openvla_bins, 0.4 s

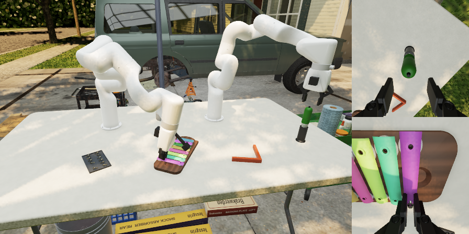R -56 165 976, -19 86 47, -37 38 -85, 11. L 674 -88 1073, 0 91 41, 64 31 -70, 60. Camera 1360, 0 -91 -41

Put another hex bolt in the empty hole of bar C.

128 126 128 128 128 128 74 128 128 128 128 128 128 171
